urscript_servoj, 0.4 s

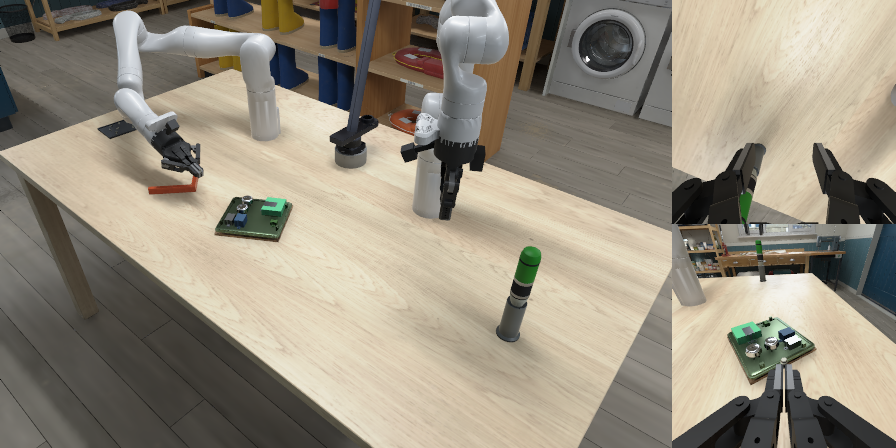R joints -60 86 -65 112 2 35 105, 445 -178 101, 2 95 -30, 100 -3 -4, 2. L joints -34 7 0 108 -1 64 95, 340 517 258, 0 -1 -100, -86 -50 0, 57. Camera 1103 898 831, -60 -52 -61, -66 75 0
servoj([-1.0525, 1.5065, -1.1361, 1.9528, 0.0381, 0.6056, 1.8391]) # right
rq_move(250) # right
servoj([-0.5978, 0.1260, 0.0076, 1.8932, -0.0125, 1.1197, 1.6514]) # left
rq_move(85) # left

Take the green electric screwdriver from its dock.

servoj([-1.0130, 1.5471, -1.1558, 1.9240, 0.0491, 0.6194, 1.8651]) # right
rq_move(254) # right
servoj([-0.7396, 0.2311, 0.0931, 1.6779, -0.0259, 1.2244, 1.8801]) # left
rq_move(68) # left
